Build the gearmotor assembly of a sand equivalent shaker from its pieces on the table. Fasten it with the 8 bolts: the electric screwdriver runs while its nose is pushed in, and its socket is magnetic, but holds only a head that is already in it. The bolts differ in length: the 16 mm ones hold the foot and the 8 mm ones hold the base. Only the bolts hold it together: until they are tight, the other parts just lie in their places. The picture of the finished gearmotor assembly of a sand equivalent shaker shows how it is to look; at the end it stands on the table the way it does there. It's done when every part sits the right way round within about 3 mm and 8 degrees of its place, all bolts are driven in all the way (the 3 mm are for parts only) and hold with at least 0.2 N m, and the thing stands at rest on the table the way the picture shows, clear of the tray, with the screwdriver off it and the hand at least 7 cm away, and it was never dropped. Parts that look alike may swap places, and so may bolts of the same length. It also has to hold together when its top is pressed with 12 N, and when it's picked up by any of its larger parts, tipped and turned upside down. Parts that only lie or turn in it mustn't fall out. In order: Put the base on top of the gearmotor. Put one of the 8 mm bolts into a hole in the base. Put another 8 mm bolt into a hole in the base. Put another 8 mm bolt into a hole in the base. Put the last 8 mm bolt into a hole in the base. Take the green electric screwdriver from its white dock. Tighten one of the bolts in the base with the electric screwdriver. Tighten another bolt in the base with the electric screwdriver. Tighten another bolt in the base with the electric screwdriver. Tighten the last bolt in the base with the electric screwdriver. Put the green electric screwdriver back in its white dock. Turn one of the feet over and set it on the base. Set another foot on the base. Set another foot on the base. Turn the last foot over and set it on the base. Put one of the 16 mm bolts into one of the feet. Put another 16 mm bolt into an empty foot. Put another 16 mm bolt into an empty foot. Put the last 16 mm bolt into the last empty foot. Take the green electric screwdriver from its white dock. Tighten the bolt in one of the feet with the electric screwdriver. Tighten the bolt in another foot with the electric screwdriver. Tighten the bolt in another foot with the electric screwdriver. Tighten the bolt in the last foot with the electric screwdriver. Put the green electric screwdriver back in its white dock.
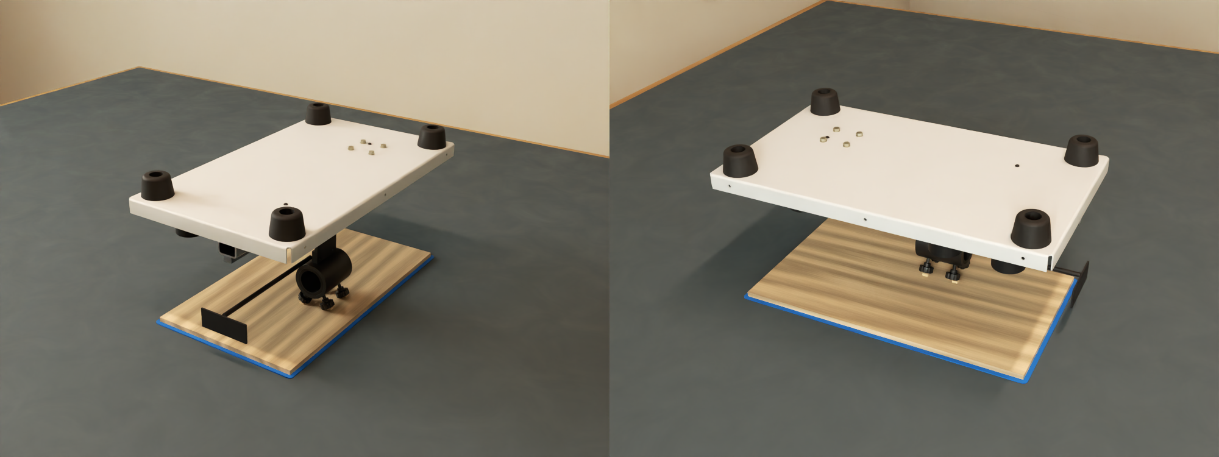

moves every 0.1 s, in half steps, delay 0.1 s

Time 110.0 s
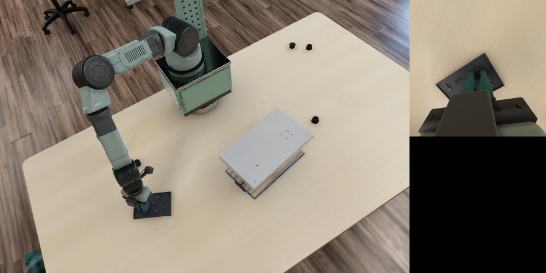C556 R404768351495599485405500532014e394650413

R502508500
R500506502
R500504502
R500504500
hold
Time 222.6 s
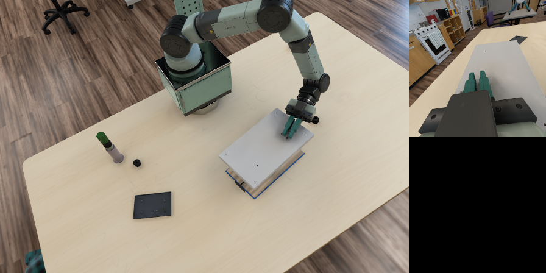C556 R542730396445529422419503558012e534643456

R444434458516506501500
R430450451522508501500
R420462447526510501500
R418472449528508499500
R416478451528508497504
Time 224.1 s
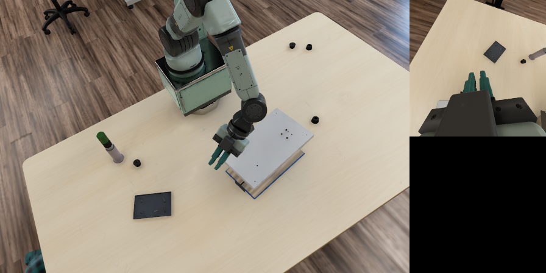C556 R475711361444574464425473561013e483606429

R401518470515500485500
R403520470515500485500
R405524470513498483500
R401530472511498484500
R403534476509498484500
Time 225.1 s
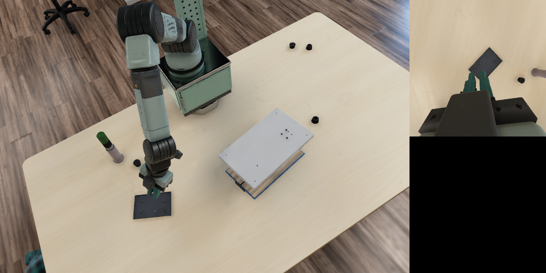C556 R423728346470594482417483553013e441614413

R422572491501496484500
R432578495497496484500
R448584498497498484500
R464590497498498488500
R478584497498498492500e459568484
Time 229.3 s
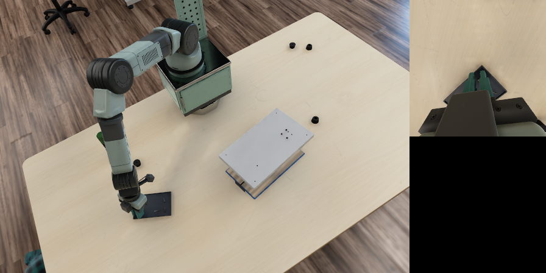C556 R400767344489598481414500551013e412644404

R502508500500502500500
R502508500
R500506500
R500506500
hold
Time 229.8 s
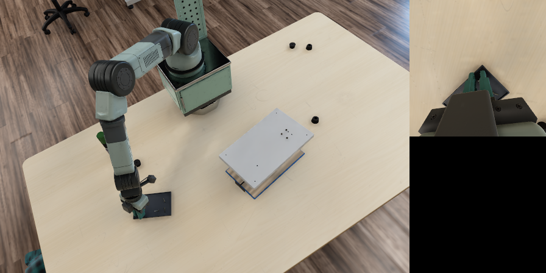C556 R400769344489598481415500552013e413645403

hold
R502502500500500500487
hold
hold
hold
hold
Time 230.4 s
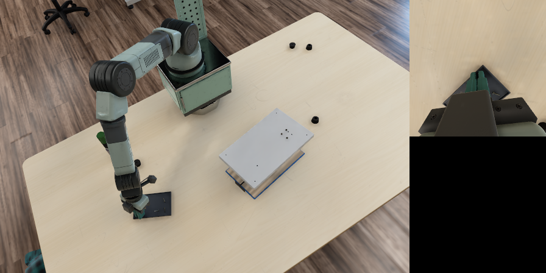C556 R400769344489597481415500552006e413645402

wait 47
R498502502
R500492502
R500478502
R502450500
R506428498502502502500
R524414495506504506500e529440517
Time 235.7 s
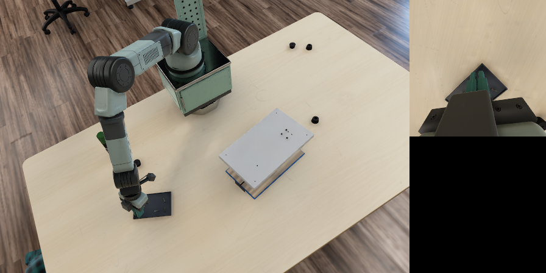C556 R401764345489597481415500552006e414641404

R544408494508506512500
R554412492507506516500
R562418490507506516500e576450505
R570430489507508518500
R580436489505508520500
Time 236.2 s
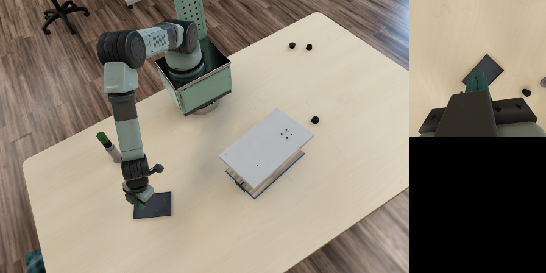C556 R412740343478597487418489556006e429625407

R584442491503508520500
R586448493501508520500e582484503
R588456495499506522500
R590460494497506522500
R592462498495506520500
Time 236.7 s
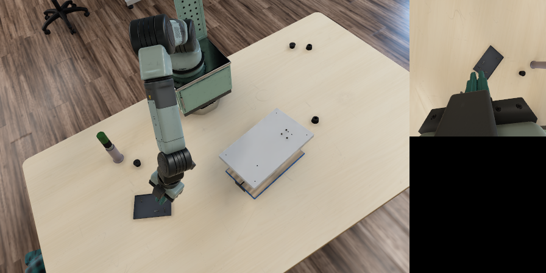C556 R435725341459591491426473561006e452619408

R594464504493506520500
R594466510491504522500e575502513
R599468514489504522500
R597476518487504521500
R597482522487504521500
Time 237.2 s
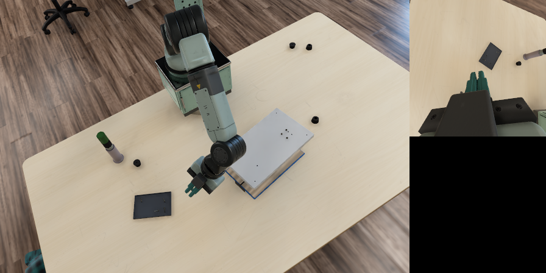C556 R461715342441580486435464567006e474619412

R601484528485502521500
R601482534483502521500
R595484536481500519500
R594488540479500519500e567520531
R594492546479498519500
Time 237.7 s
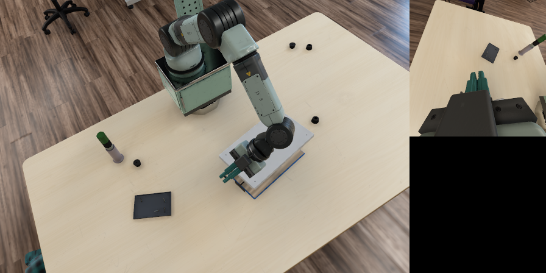C556 R488710350427564476444464574006e496623419

R586494545477498517500
R588496551475498515500
R582500553475496515500
R580506555475494515500
R578510557472494513500
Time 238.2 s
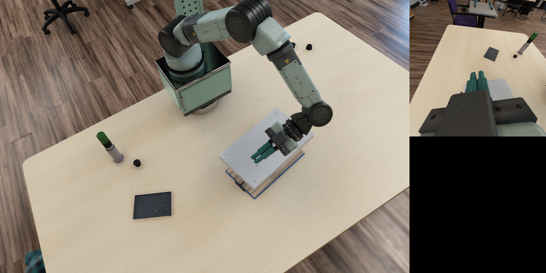C556 R512708364419545462447473580006e514630430

R572508559470494511500
R575508565468492511500e552544550
R571514567468492509500
R563520566470492507500
R561530570470490507500
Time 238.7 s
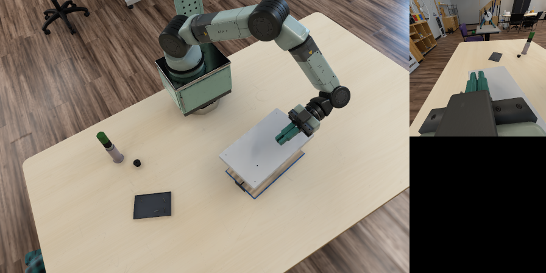C556 R532711381418523447444491582006e529642444

R557540572470488507500e547570570
R545552564476490505500e541576568
R534562555484494503500e530578559
R521556535492496500500e520566541
R513542518
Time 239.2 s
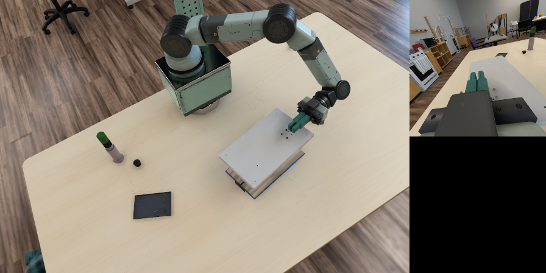C556 R546723399423506437437507577006e541661462

R506530506
R502520502500500500500
R500510502
hold
hold
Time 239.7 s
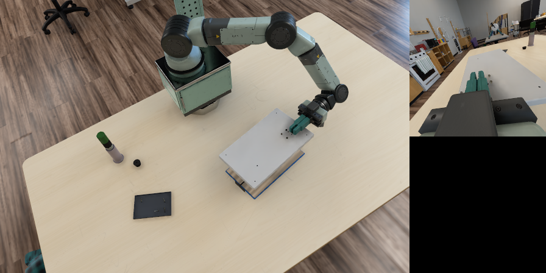C556 R548731401423505436436508577006e542669464

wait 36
R500502500
R498504500
R498506502
R500508502
R500510502
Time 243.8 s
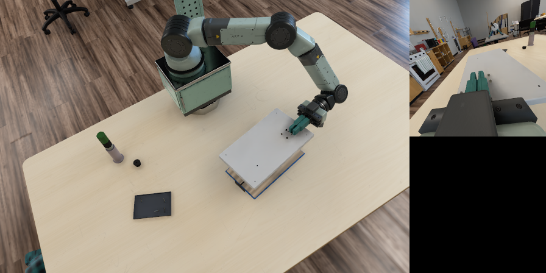C556 R548731402423505436436508577006e542670464

hold
hold
hold
hold
hold
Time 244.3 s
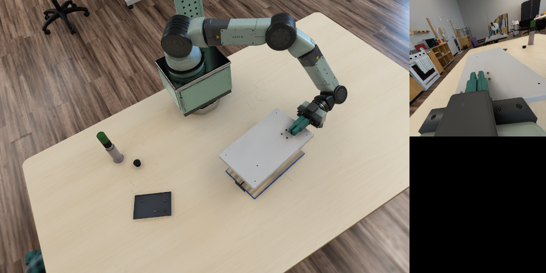C556 R548733402423505436436508577006e542671464

hold
hold
R500500500500500500514
R500500500500500500507
hold
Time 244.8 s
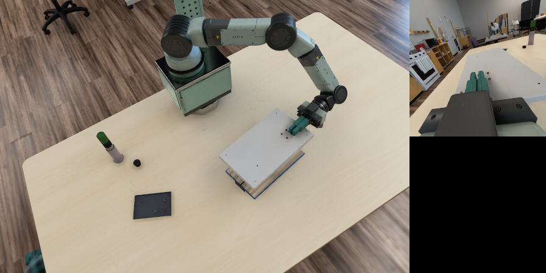C556 R548733402423505436436508577009e542671464

hold
hold
hold
hold
hold
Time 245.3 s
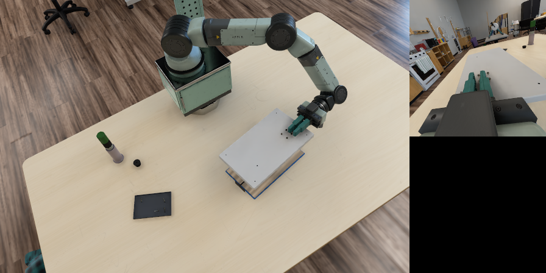C556 R548733402423505436436508577013e542671464

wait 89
R500498500
R500490500
R498476500
R492452498502502500500
R482432495506504500500
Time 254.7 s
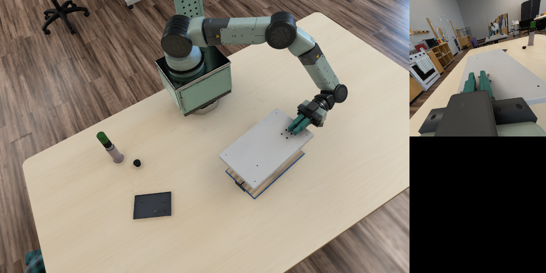C556 R547730402423505436436508577013e542668465

R465426487514510499500
R449432482522516501503
R441442480526518499500
R437450478530518497504
R431454481532518497500
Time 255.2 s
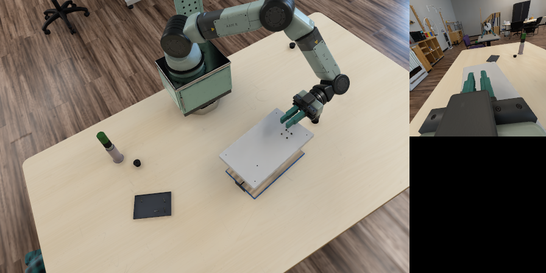C556 R537712398417514445444496583016e536646460

R429460483532518495503
R423466481532518493500
R421470479532516491503
R419474483530516491500e438440458
R417478485530516489504
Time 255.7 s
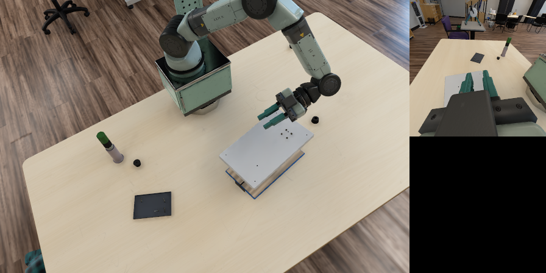C556 R517702393412533466457472586025e523626450

R409480486532514487500
R405482488531514485503
R406482490529514481500
R403478488527512479503
R406482490525510479500
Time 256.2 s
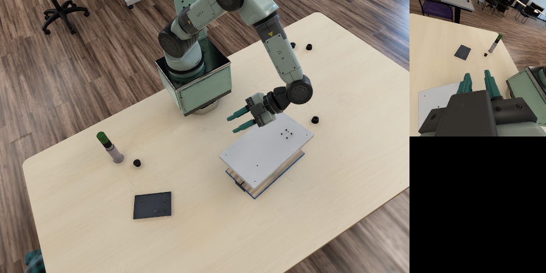C556 R492696389415551491463454581032e503611441

R402488492525510477504
R400494496523510475500
R402498500521508475503
R398498500517506473500
R398500502515506473504
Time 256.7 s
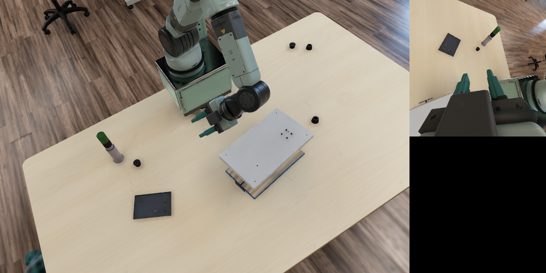C556 R465694387428569511459445572042e483600438

R402502504513506473500
R404502506511504472503
R408502510509502472500
R408504514507502472503
R409504518503502472500
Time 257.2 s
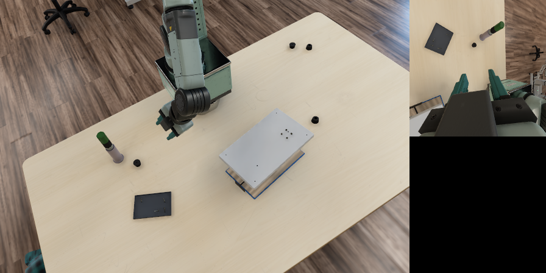C556 R438694389449583523447449568049e465595439

R403504520501500472500
R405508518497498474500
R403510518495500476500
R405512522493500476500
R409516524491498476500
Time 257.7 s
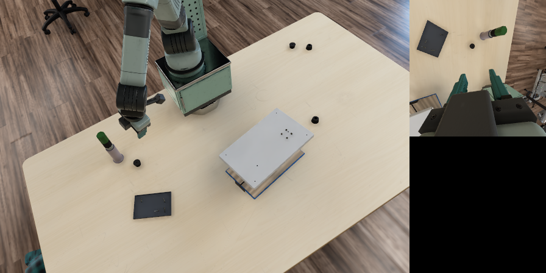C556 R412696394472593523436464568052e450592442

R409518528489496478500
R407522532487496480500
R409528536485498483500
R415532537485498485500
R419542539485496487500
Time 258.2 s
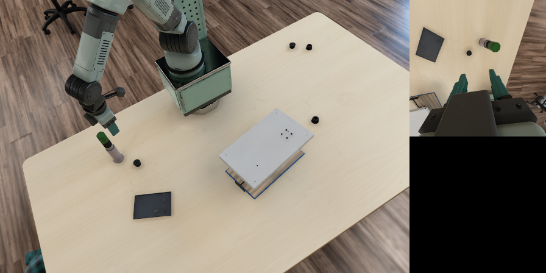C556 R387702401492599512430486570052e435594443

R423552539486496491500
R441562530488498494500
R463564517492500496500e442528492
R478552511
R492532502
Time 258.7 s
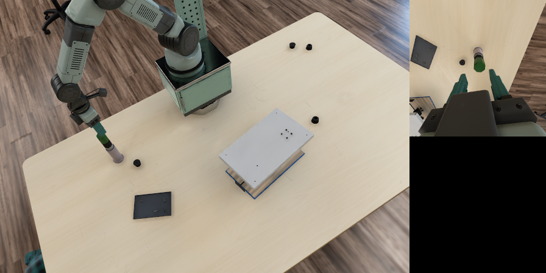C556 R369717410500600501428500569052e417600442

R500516498
hold
R500500500
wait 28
R500502500
R500508500500504500500
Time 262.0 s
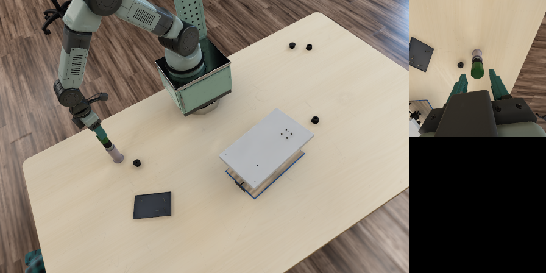C556 R368721410500600500428500569052e414602440

R502520500500508500500
R504536500500514500500
R504550500500520500500
R502552500500522500500
R500548500500520500500
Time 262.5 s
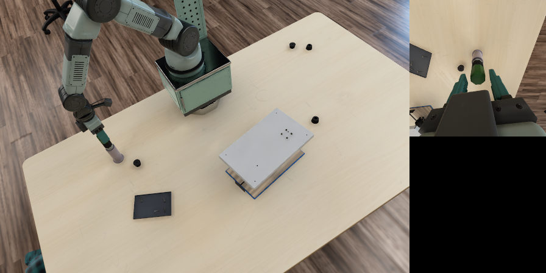C556 R369729410500600500435500576052e412606436

R500538500500516500500
R500522500500510500500
R500510500
hold
hold
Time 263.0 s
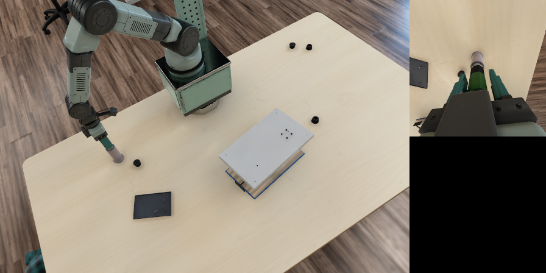C556 R369737410500600501445500584052e408611432

R500500500500500500460
R500500500500500500460
R500500500500500500460
R500500500500500500465
hold
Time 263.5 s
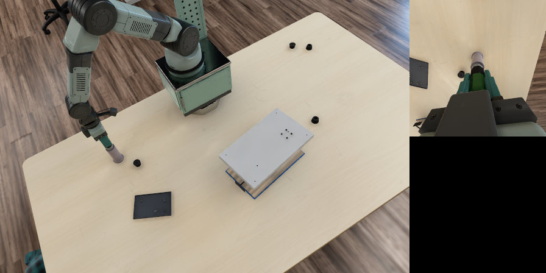C556 R369737410500600500445500584031e408611432

hold
R500500500500500500500
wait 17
R500496500
R498484498
R496464498
R498440498
R498422498
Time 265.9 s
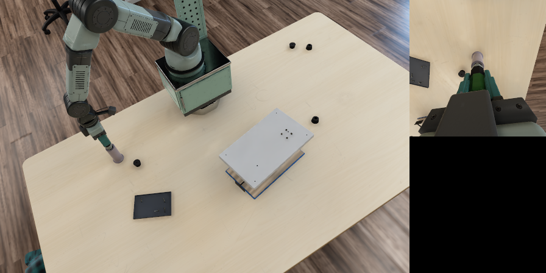C556 R368734410500600500445500584031e410609433

R496412500
R504408496
R518404487500502500500
R539412478500504500500
R561420470500506500500
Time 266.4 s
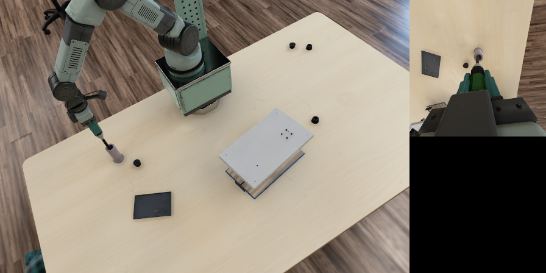C556 R370710409500600500446500584031e421598442

R577436467500506500500
R583446465500508500500
R587454465500510500500
R593458464500510498500
R595462466500508498500
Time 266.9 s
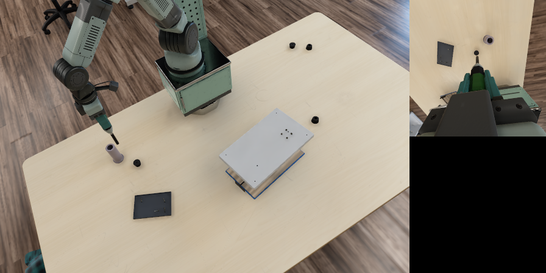C556 R390693400500600500452500588031e437590450

R597466470500508500500
R597472472500510500500
R595480474500510500500
R595484474500508500500
R601486476500508498500
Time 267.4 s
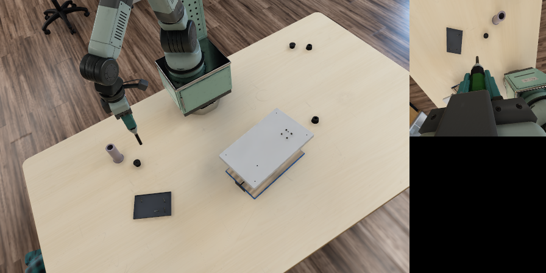C556 R416685392500600501460499592031e446587457

R603486478500508498500
R601488480500508500500
R605488484498510500500
R602488490498510500500
R602488496500508498500
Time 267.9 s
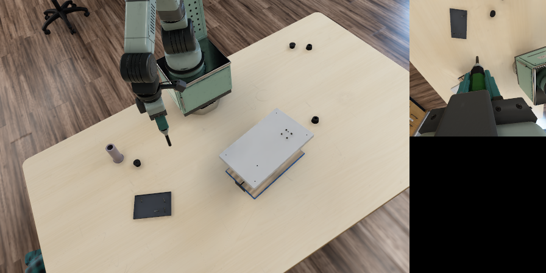C556 R445682386500600500468500595031e452586459

R604490500500508498500
R604492502500510500500
R608492506500510500500
R608492510500508500500
R608492510500508498500
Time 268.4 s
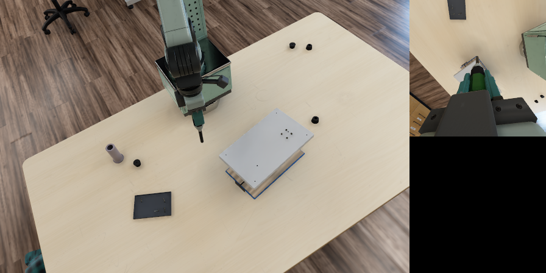C556 R473679386500600500476500597031e457587459

R607496512500510498500
R607498518500510500500
R603504522500508500500
R603510524500508498500
R601516528500510500500e531512479
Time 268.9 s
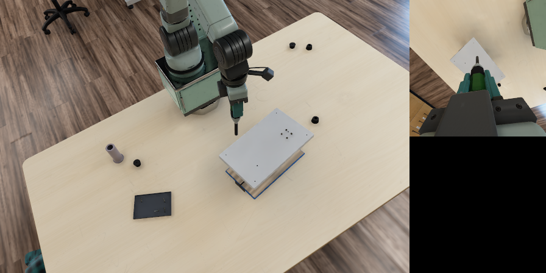C556 R502679391500600500484500599031e465588456

R595516528500510500500
R593520530500508498500
R593524532500508498500
R583532531500506500500
R567546527500504500500
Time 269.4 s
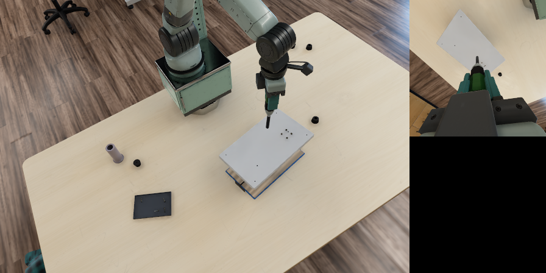C556 R529685399500600500493500600031e475592451

R547548518
R524538509
R506520500
hold
R500500500
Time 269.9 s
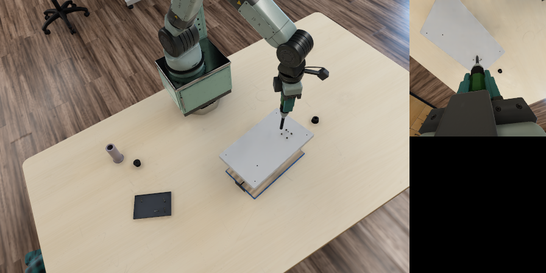C556 R540695403500600500495500600031e484596447

hold
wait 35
R500502500
R502508500
R504518500
R504524498
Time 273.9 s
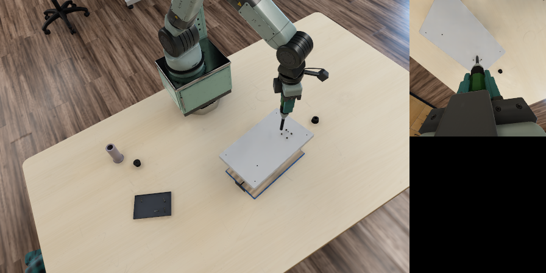C556 R540696403500600500495500600031e484597446

R504520498
R504514500
R502508500
hold
R500498500
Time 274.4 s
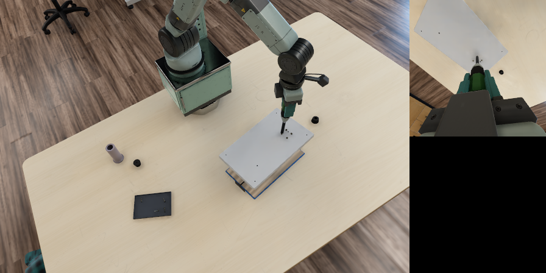C556 R541701403500600500495500600031e486599445

hold
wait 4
R500502500
R500506500
R498510500
R498510500
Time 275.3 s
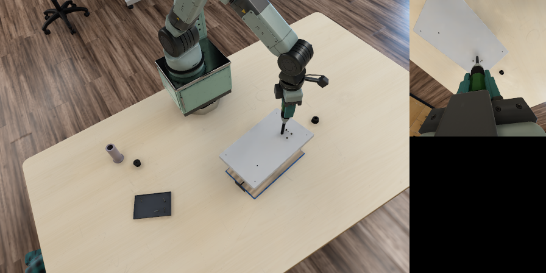C556 R541703403500600500495500600031e487599444

R500508500
R500510500
hold
hold
R500506502
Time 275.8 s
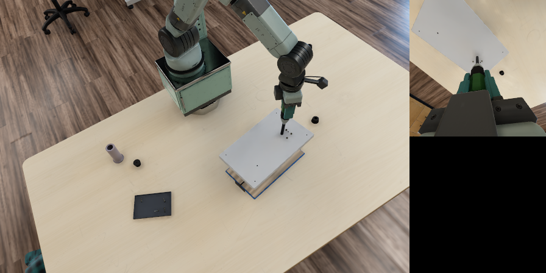C556 R541704403500600501495499600031e487599444

R500508502
hold
hold
R498508500
hold
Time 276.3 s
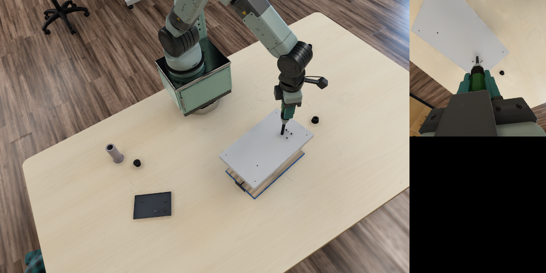C556 R541704403501600500495500600031e487599444

hold
R500508500
hold
hold
R498508502
